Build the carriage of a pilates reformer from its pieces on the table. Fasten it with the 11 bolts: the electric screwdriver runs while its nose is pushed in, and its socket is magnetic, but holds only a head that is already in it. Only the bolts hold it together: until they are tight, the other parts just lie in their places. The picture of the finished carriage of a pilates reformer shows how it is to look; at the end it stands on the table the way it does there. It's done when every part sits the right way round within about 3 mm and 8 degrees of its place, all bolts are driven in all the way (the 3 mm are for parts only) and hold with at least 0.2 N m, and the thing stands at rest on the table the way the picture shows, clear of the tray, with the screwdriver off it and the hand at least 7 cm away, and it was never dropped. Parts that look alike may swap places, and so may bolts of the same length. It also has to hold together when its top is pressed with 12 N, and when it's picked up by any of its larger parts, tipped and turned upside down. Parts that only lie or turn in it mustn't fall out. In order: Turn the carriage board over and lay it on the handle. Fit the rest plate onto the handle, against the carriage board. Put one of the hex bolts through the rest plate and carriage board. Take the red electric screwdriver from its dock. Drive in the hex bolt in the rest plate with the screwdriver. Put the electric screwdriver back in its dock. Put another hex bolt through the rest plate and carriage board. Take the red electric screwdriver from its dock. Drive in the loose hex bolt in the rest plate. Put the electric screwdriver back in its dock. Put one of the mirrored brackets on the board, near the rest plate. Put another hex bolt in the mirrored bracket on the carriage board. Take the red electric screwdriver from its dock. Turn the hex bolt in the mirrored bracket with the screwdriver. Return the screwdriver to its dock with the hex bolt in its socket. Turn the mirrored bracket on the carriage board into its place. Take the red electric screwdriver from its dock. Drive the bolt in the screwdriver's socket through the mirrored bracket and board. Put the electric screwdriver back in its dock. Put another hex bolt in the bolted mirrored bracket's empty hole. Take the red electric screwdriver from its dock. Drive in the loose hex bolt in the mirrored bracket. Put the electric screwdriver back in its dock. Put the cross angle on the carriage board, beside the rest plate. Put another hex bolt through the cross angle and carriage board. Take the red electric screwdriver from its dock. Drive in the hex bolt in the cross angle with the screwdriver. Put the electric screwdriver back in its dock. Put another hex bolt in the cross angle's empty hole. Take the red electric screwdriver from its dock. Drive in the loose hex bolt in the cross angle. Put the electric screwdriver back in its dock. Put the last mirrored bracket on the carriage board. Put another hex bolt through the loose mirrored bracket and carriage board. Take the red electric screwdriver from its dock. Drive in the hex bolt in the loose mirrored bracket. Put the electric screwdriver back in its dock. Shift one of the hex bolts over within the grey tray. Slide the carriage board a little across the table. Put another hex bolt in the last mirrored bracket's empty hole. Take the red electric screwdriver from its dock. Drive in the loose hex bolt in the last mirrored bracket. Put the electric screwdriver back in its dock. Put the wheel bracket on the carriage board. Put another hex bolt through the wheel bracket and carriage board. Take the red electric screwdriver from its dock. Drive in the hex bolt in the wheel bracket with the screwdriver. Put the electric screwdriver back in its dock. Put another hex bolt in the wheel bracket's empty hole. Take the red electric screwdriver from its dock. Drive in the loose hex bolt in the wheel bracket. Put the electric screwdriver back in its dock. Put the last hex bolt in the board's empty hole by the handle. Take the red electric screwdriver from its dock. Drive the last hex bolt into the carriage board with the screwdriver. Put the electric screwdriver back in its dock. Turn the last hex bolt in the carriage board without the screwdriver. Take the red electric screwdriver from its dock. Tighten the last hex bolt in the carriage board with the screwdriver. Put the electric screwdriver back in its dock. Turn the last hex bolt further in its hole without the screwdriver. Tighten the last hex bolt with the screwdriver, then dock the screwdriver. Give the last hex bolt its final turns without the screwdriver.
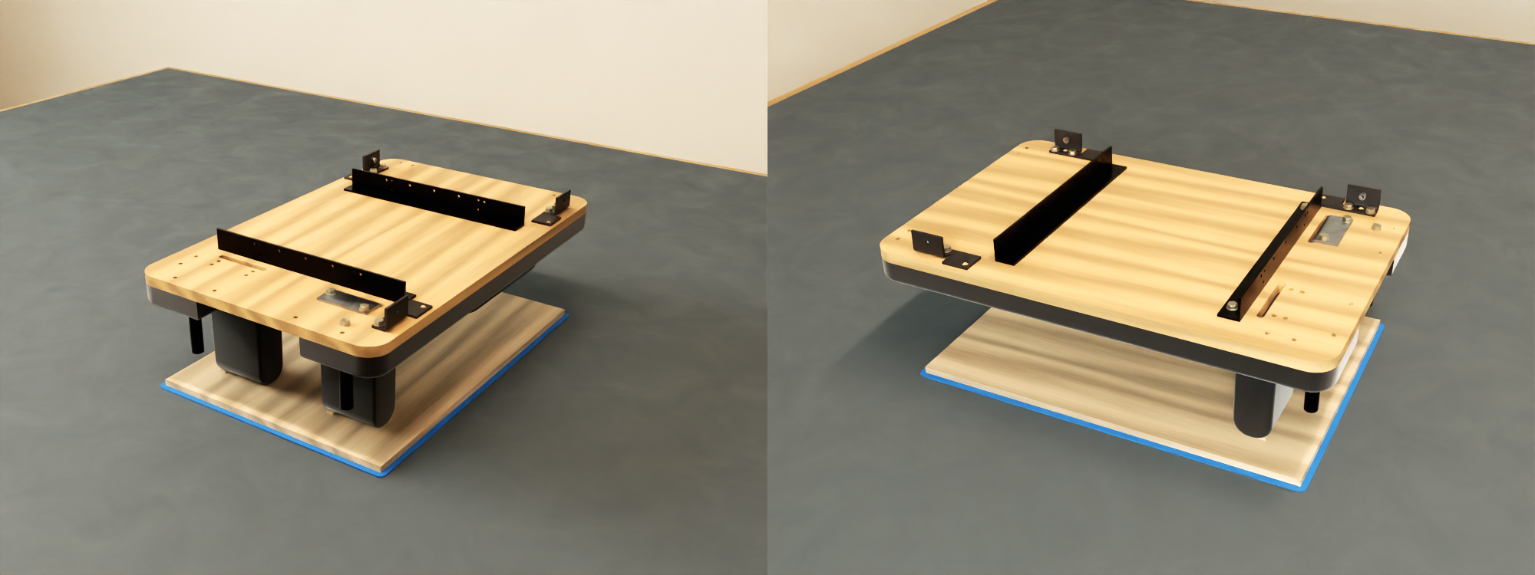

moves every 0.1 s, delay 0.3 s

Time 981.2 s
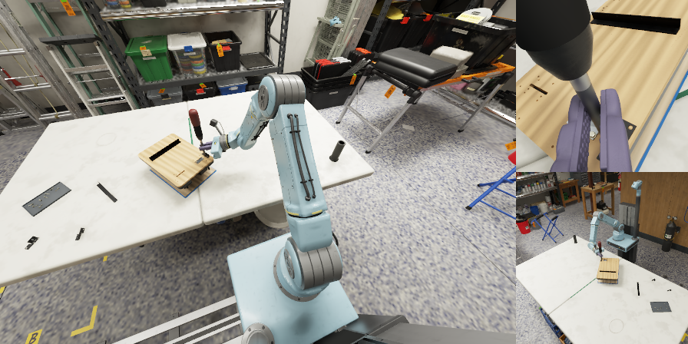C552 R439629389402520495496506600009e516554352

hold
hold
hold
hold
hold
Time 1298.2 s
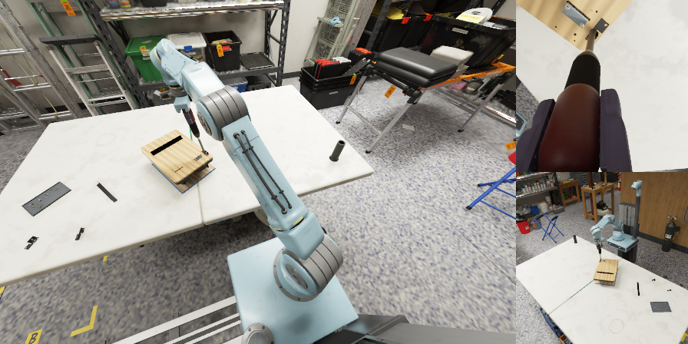C552 R436599398505600493481507598034e482555336

hold
hold
hold
hold
hold
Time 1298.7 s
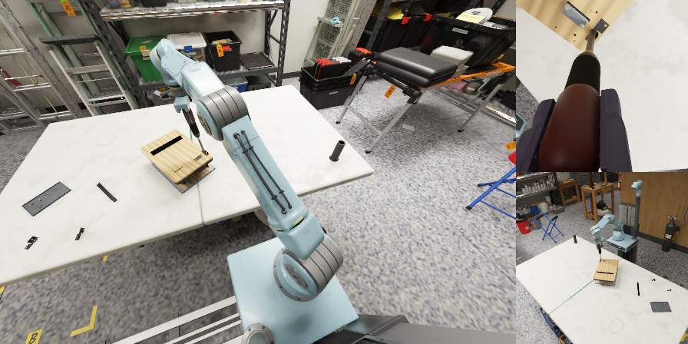C552 R436599398505600493481507598034e482555336

hold
hold
hold
hold
hold
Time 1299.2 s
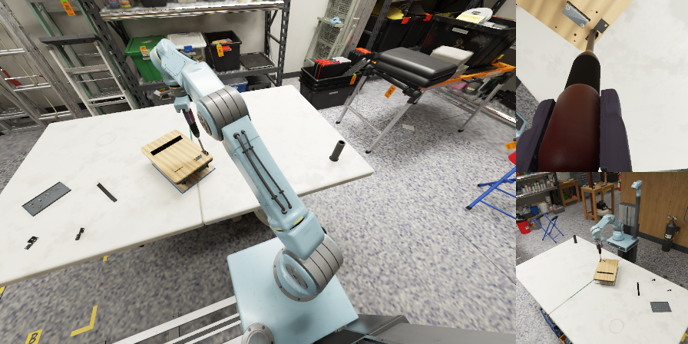C552 R436599398505600493481507598034e482555336

hold
hold
hold
hold
hold
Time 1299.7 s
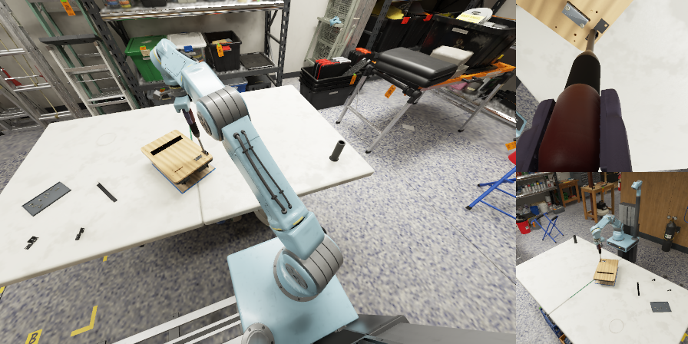C552 R436599398505600493481507598034e482555336

hold
R498501499499496501500
R495501498499484501500
R493501496498473501500
R492501496498468501500
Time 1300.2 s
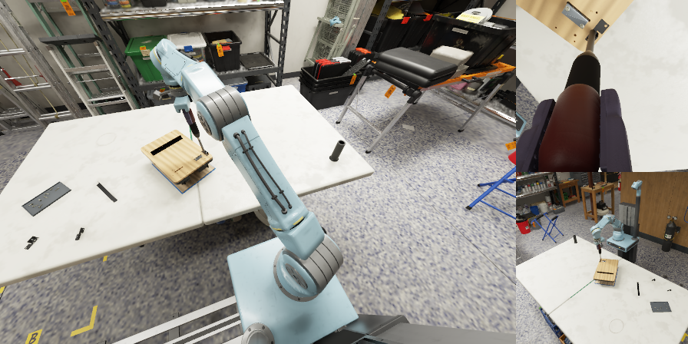C552 R436599398504600493480507598034e482555336

R493500495498468501500
R493500494498468501500
R493500495499471501500
R495500497500484501500
R497500499500495500500
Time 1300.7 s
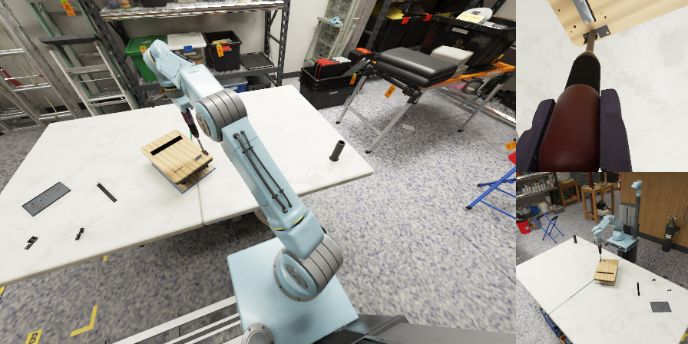C552 R433599395507600494435510575034e481556336

hold
hold
hold
hold
hold
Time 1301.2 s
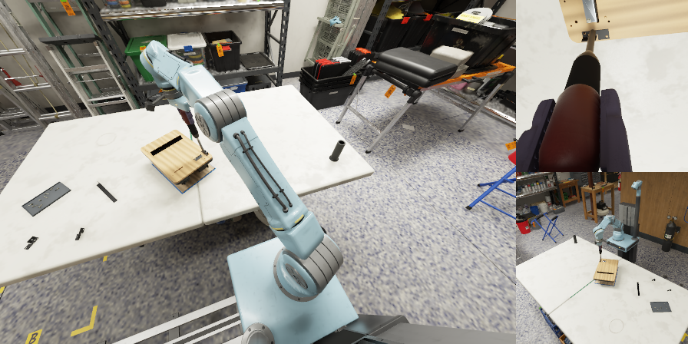C552 R432599394509599494421511560034e480556336

hold
hold
hold
hold
hold
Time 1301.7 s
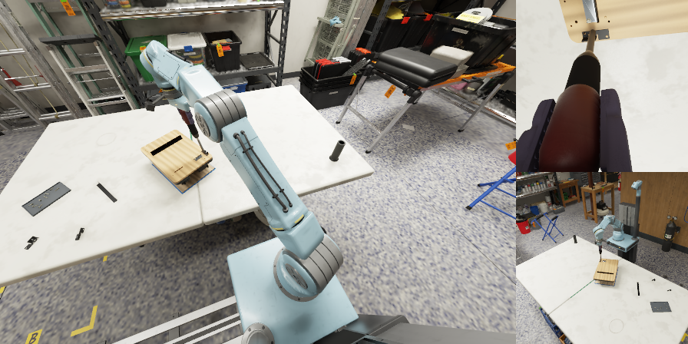C552 R432599394509599494421510560034e480556336

hold
hold
hold
hold
hold
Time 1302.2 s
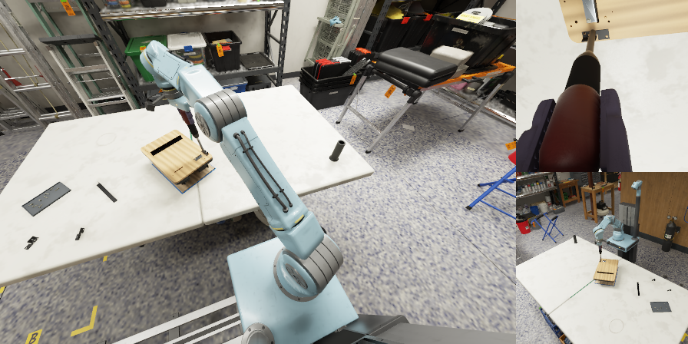C552 R432599394509599494421510560034e481556336

hold
hold
hold
hold
hold
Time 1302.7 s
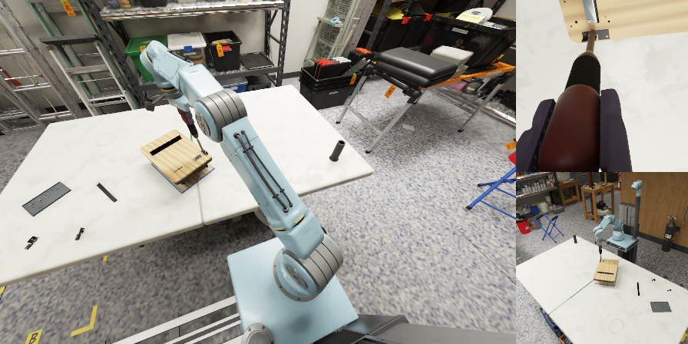C552 R432599394508600494421510560034e481556336

R499500499500500500500
hold
hold
R499500498500492500500
R497500496499480500500
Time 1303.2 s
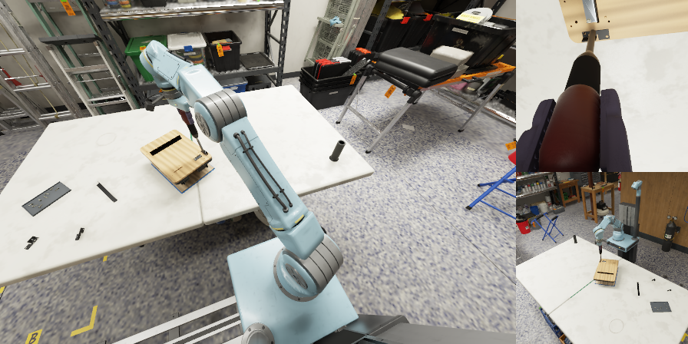C552 R432599394508600495421510560034e481556336

R496500494499471500500e504495499
R496500492499468500500
R498500491500468500500
R498501491500467500500
R498500494500474500500
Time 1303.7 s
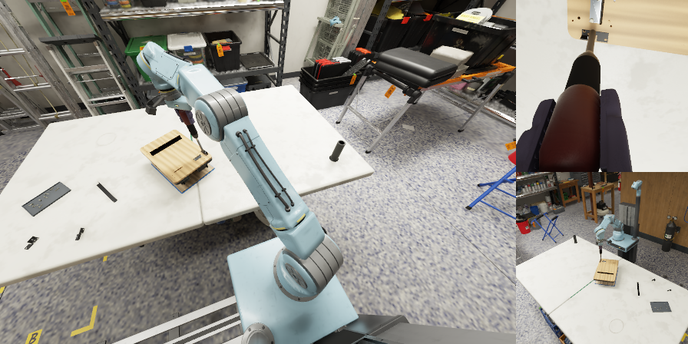C552 R431599392510599496406511532034e481555335

R497500497501488500500
hold
hold
hold
hold
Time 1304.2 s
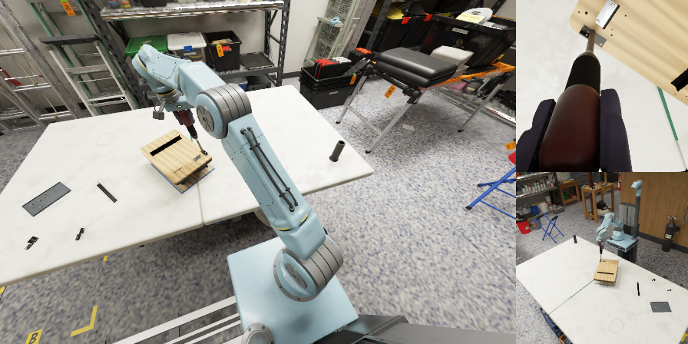C552 R431599389512599498401511492034e483551334

hold
hold
hold
hold
hold
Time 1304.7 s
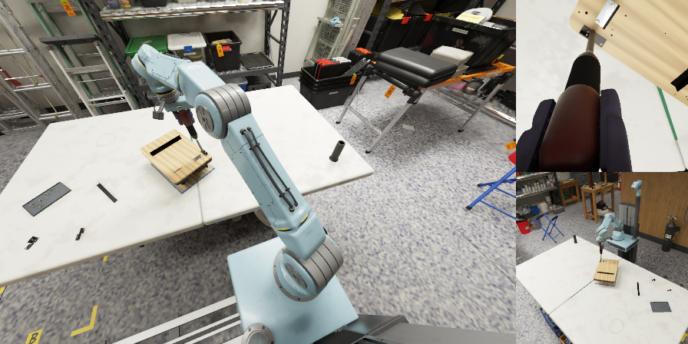C552 R431599389512599498401511492034e483551333

hold
hold
hold
hold
hold
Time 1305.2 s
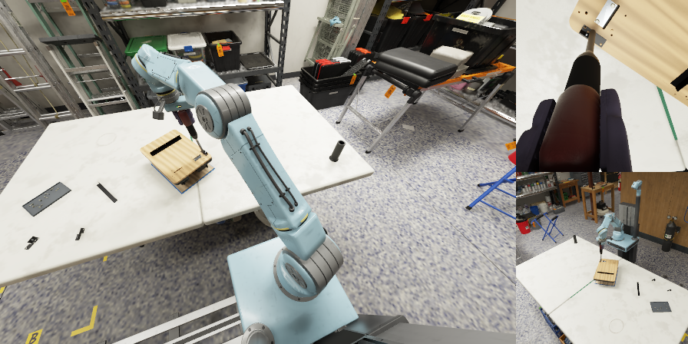C552 R431599389512599498401511492034e483551333

hold
hold
hold
hold
hold
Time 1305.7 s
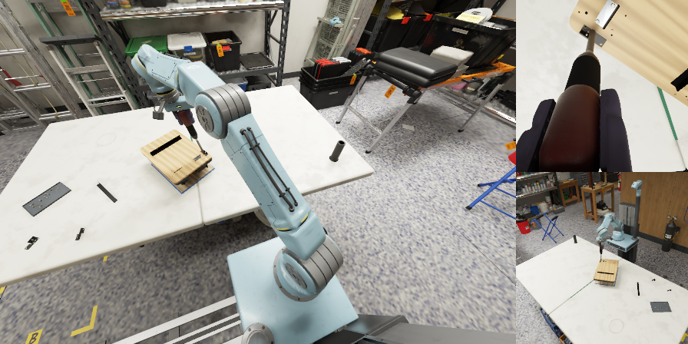C552 R431599389512599498401512492034e483551333

hold
hold
hold
hold
hold
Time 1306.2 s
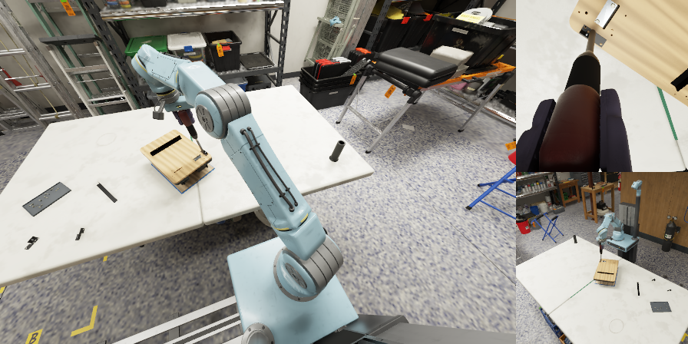C552 R431599389512599498401512492034e483551333

hold
R498500500501499501500
R500500497500489501500
R501500494500476501500
R501500492500469501500
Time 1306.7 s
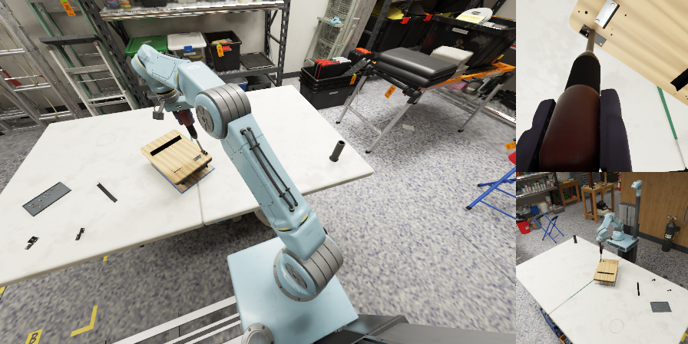C552 R431599389512599499401512491034e483551333

R501500492500467500500
R502500493500467500500
R503500493501468501500
R502500495501479501500
R499500498502491501500
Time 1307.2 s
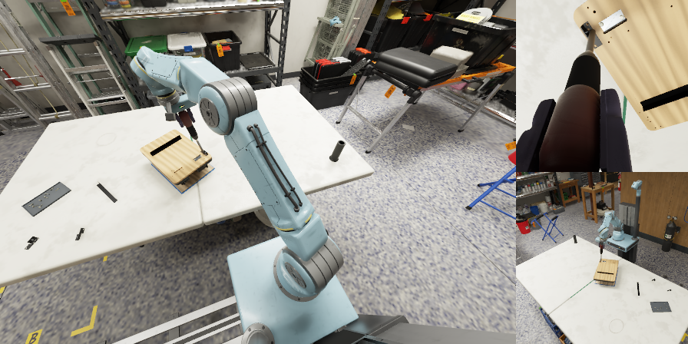C552 R432599386512599502416511446034e486547332

hold
R498500499
hold
hold
hold
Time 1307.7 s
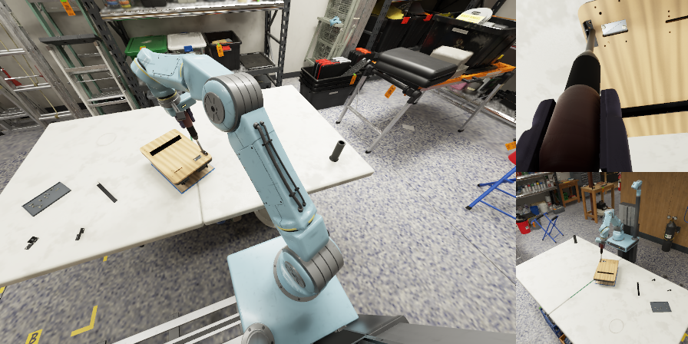C552 R433599385512599504432511427034e489545331

hold
hold
hold
hold
hold
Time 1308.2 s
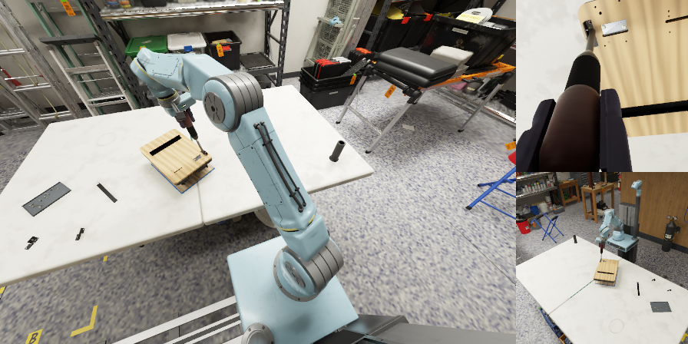C552 R433599385512599504432511427034e489544330

hold
hold
hold
hold
hold
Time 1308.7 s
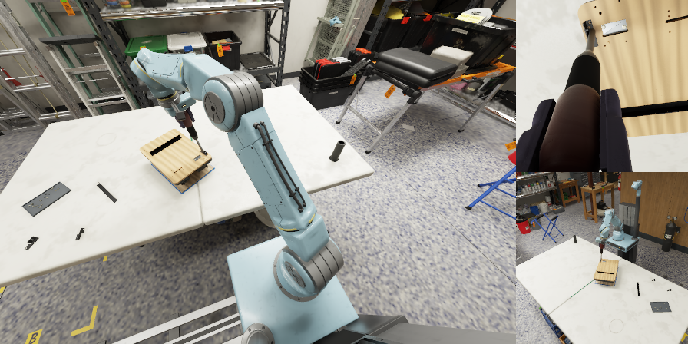C552 R433599385512599504432511427034e489544330

hold
hold
hold
hold
hold
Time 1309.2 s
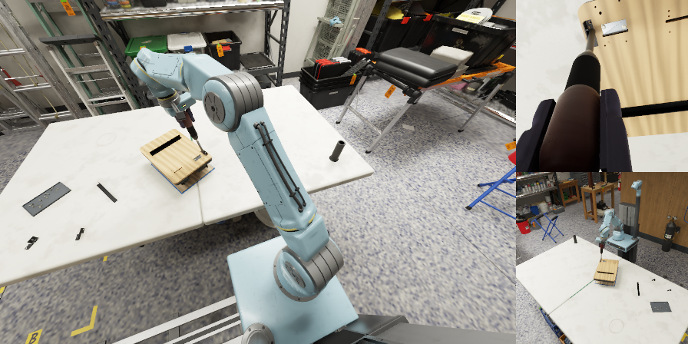C552 R433599385512599504432511427034e489544330

hold
hold
hold
hold
hold
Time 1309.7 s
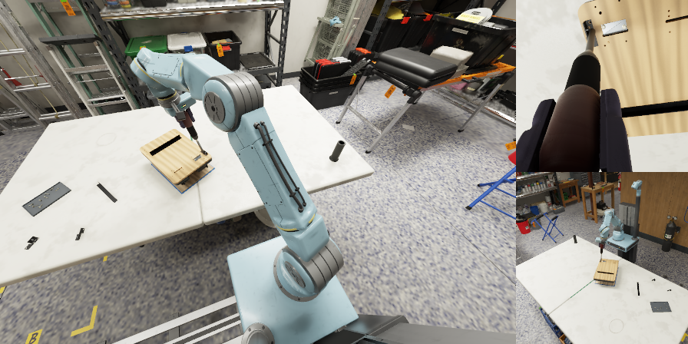C552 R433599385512599504432511427034e489544330

hold
hold
hold
hold
hold
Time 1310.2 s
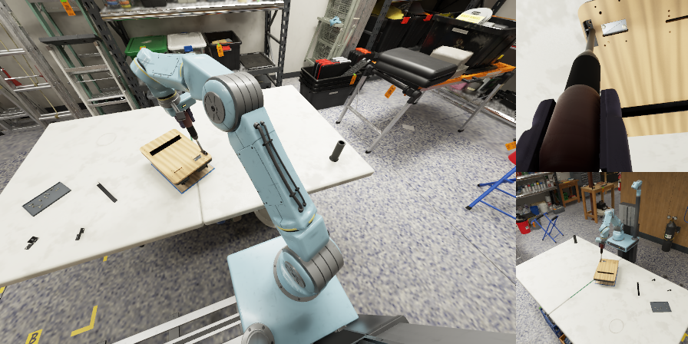C552 R433599385512599504432511427034e489544330

hold
hold
hold
hold
hold
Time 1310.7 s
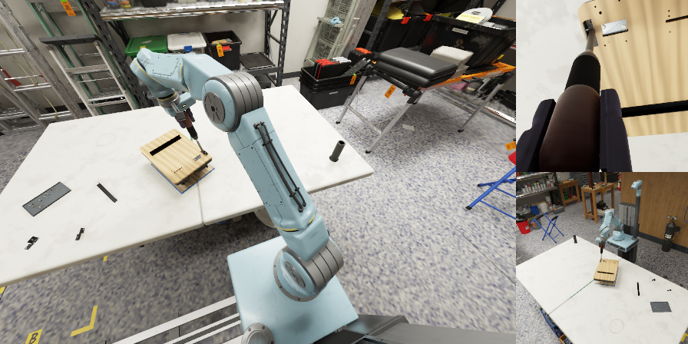C552 R433599385512599504432511427034e489544330

hold
hold
hold
hold
hold
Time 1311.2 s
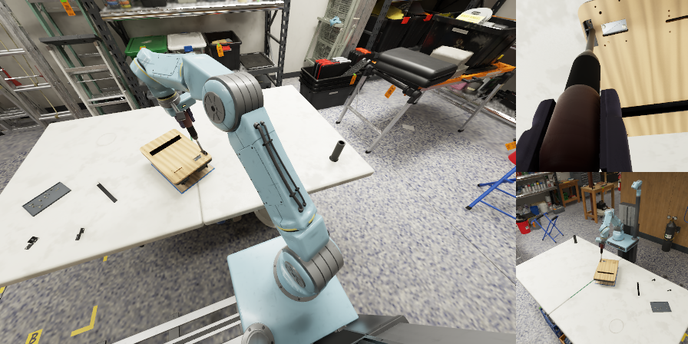C552 R433599385512599504432511427034e489544330

hold
hold
hold
hold
hold
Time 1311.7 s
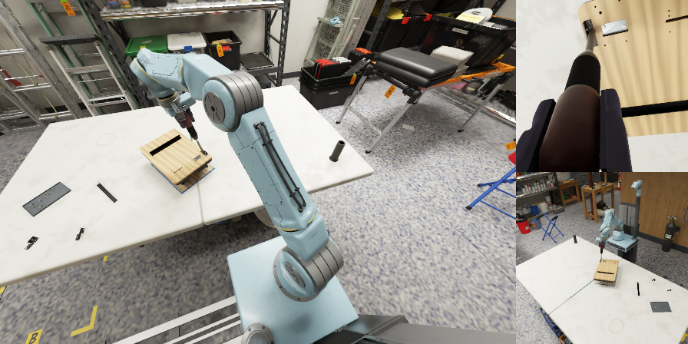C552 R433599385512599504432511427034e489544330

hold
hold
hold
hold
hold
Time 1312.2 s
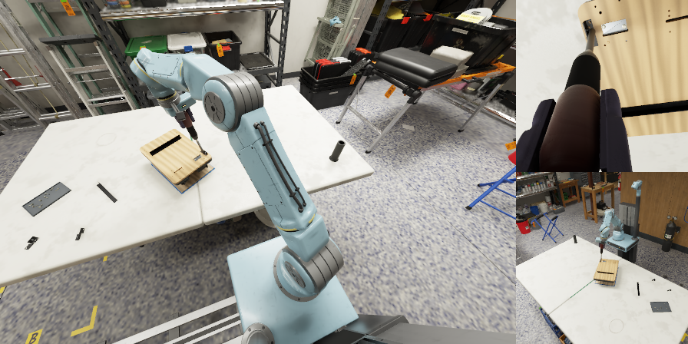C552 R433599385512599504432511427034e489544330

hold
hold
hold
hold
hold
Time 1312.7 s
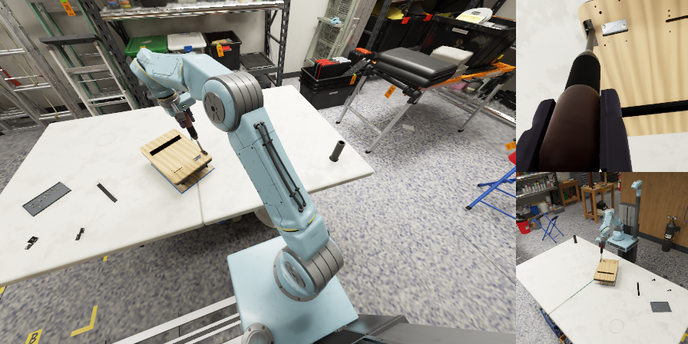C552 R433599385512599504432511427034e489544330

hold
R499501500
hold
hold
hold
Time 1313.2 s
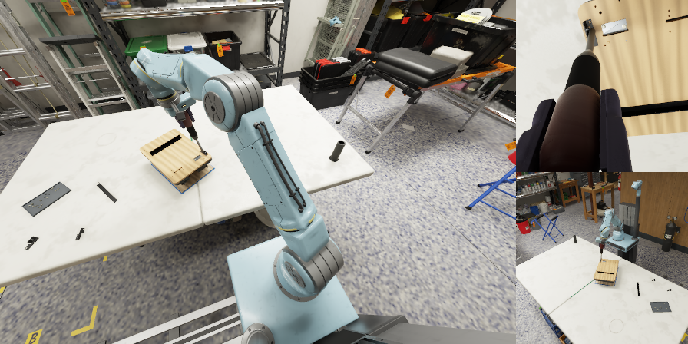C552 R433599385512599504432511427034e489544330

hold
hold
hold
hold
hold
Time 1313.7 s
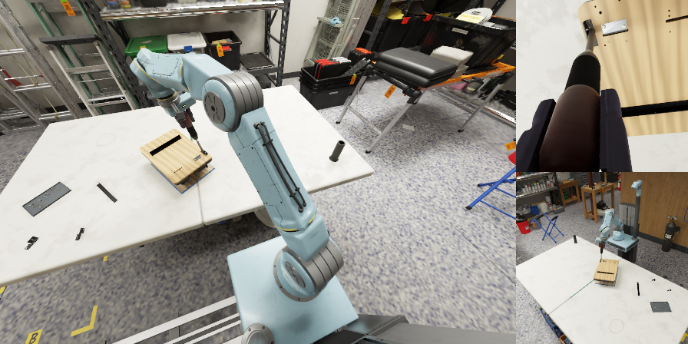C552 R433599385512599505432511427034e489544330

hold
hold
hold
hold
hold
